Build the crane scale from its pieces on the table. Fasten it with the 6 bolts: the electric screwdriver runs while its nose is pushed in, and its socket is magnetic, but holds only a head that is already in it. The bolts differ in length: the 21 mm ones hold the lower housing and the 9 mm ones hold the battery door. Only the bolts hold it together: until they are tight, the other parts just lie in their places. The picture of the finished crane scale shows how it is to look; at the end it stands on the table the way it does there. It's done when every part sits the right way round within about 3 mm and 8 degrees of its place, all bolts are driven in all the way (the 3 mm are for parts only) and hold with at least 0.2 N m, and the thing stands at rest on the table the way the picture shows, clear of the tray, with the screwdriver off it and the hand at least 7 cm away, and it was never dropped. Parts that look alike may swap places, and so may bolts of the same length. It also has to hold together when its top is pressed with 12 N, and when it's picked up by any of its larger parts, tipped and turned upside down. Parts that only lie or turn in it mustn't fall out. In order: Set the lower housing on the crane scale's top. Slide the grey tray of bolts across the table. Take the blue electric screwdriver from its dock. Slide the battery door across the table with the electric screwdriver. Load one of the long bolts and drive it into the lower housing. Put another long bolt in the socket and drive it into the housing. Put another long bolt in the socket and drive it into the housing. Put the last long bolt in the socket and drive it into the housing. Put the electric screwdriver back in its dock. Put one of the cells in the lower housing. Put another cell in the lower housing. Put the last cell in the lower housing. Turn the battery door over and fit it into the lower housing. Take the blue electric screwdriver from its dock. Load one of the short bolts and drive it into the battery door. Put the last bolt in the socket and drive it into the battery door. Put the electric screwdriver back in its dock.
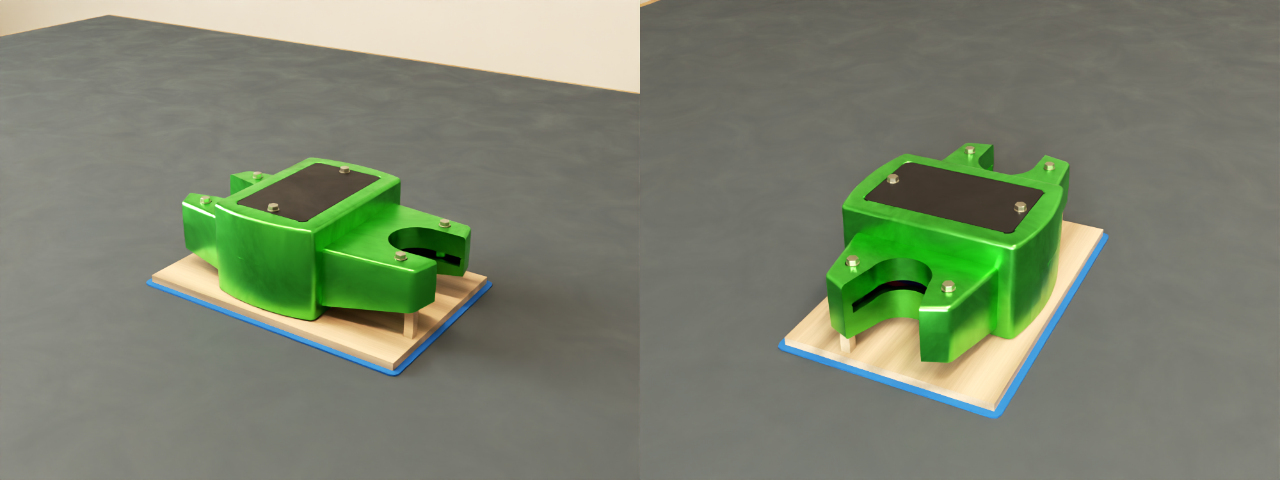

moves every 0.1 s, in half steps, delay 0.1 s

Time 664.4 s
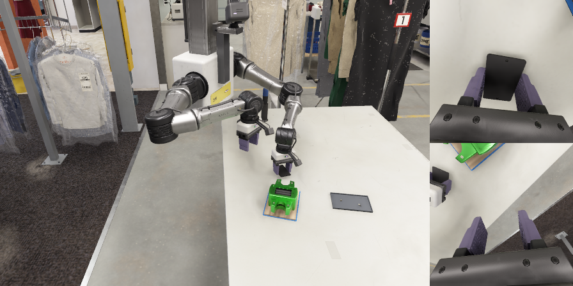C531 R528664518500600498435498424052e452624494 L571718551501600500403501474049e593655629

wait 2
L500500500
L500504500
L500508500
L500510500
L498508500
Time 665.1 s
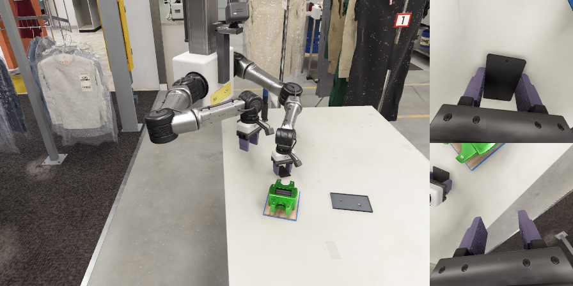C531 R528664518500600498435498424052e452624494 L572719551501600500403501474049e593656629

L498508500
L500500500
hold
hold
hold
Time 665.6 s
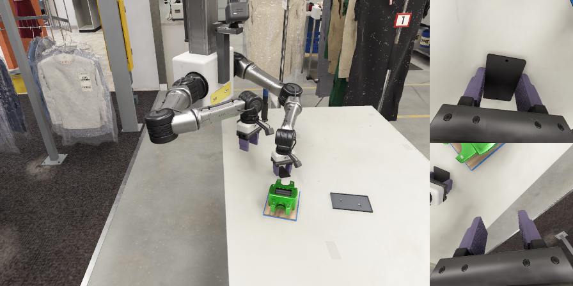C531 R528664518500600498435498424052e452624494 L571719551501600500403501474049e592656629

hold
hold
hold
L500500500500500500514
L500500500500500500513
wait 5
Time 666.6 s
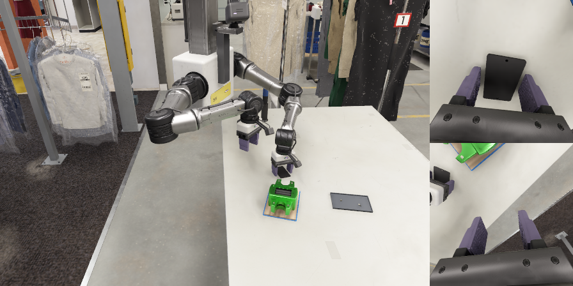C531 R528664518500600498435498424052e452624494 L571719551501600500403501474062e592656629

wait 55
R502502502500500500528 L500498500
R516516512502506502500 L500476502
R534534526502514504500 L502450506
R552546539504522504500 L514442528500494500500
R560550545504524504500 L523446554500486500500
R561554551506524504500 L531456576502480500500
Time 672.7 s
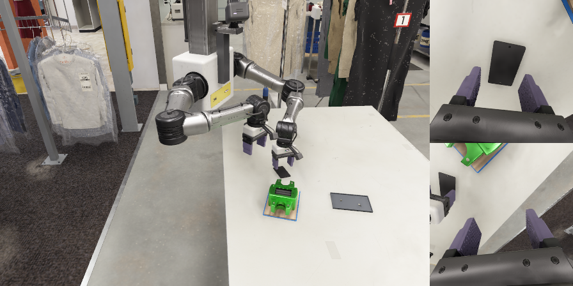C531 R536671524497600501426498432078e460626493 L573710555501600499404501471062e596652632

R561556551506524504500 L533462584500480500500e553476577
R561556549506526502500 L533466586500480502500
R561554549506526502500 L535466584500478502500
R559556549506526504500e576522515 L533466586502478500500
R559556549506524504500 L531466588502480500500
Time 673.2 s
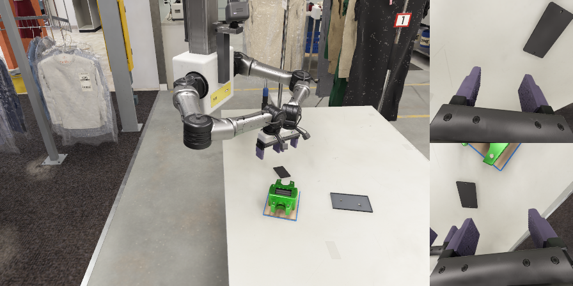C531 R552686537494600507413498451080e482631494 L582700577501600499411500454062e609647652

R560556547506524502500 L531466586500480500500
R560558547506524500500 L531468586500478502500
R558554547506524500500 L531464586502478502500
R554556543506522502500e558532525 L533464586502480500500
R536554526504514500500 L533464584500480500500e513476590
